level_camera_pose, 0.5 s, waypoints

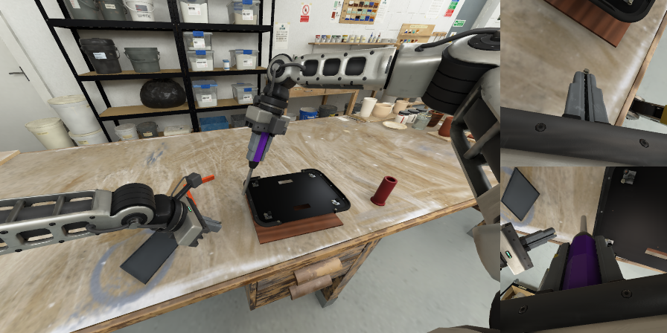R 16 244 398, -29 94 -20, 77 35 54, 29. L -92 386 277, 51 78 36, 57 0 -82, 2. Base. Head -20 35. Camera 485, 0 57 82, 100 0 0
R504561350471594480577535554029 L477596319551578536557500418002 B500500500 E500500

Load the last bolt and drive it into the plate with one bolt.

R503565337448577464563563545000 L477596319551578536557500418000
